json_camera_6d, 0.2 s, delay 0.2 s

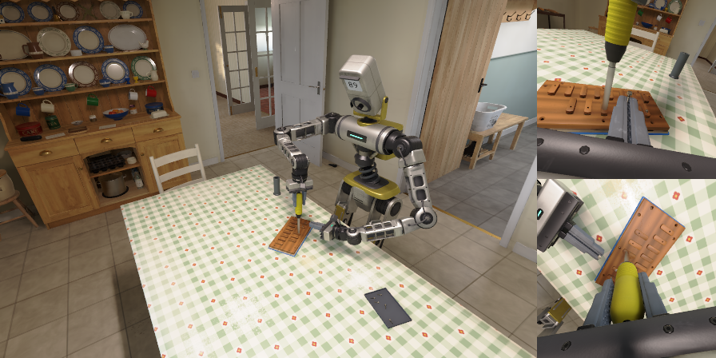R 141 109 1336, 4 88 47, -96 17 -24, 32. L 208 216 1382, -75 -14 64, 64 -40 66, 2. Base. Camera 936, -5 -88 -47
{"right": {"position": [0.141, 0.109, 1.336], "rotation": [0.287, 0.442, -0.850, -0.957, 0.169, -0.236], "gripper": 0.032}, "left": {"position": [0.208, 0.216, 1.382], "rotation": [-0.165, -0.908, -0.385, 0.637, -0.396, 0.661], "gripper": 0.002}, "base": [0.000, 0.000, 0.000]}

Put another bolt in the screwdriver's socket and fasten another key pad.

{"right": {"position": [0.141, 0.115, 1.338], "rotation": [0.286, 0.435, -0.854, -0.957, 0.170, -0.234], "gripper": 0.000}, "left": {"position": [0.208, 0.216, 1.382], "rotation": [-0.165, -0.908, -0.386, 0.637, -0.397, 0.661], "gripper": 0.000}, "base": [0.000, 0.000, 0.000]}
